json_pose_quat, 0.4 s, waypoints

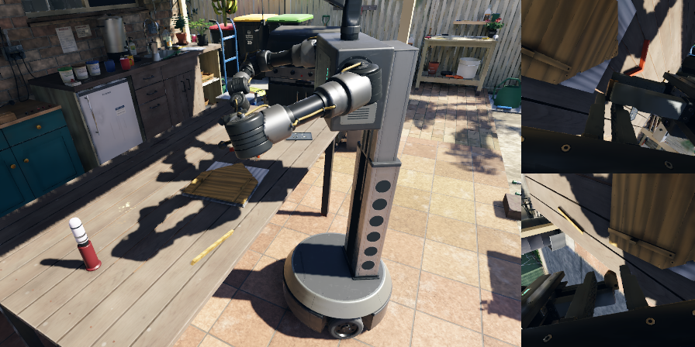R 458 -7 180, 2 71 -71, 0 -71 -71, 31. L 434 7 179, 0 -71 -71, 0 -71 71, 10. Base. Camera 375 1177 767, 0 -86 -51, -100 2 -4
{"right": {"position": [0.458, -0.007, 0.180], "rotation": [0.384, -0.923, 0.003, -0.009], "gripper": 0.031}, "left": {"position": [0.434, 0.007, 0.179], "rotation": [0.381, 0.924, 0.001, -0.001], "gripper": 0.010}, "base": [0.000, 0.000, 0.000]}

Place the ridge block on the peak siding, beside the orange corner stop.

{"right": {"rotation": [0.385, -0.923, 0.003, -0.009], "gripper": 0.000}, "left": {"position": [0.433, 0.007, 0.179], "gripper": 0.000}}
